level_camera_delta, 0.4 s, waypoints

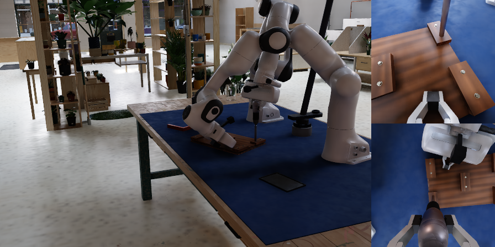R 318 416 1794, -29 93 -22, -62 -1 78, 34. L 187 579 1759, 70 64 31, 41 0 -91, 0. Camera 610, -1 26 97, 100 3 0

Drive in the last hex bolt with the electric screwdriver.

R501500501499500500466 L502504500500500500501
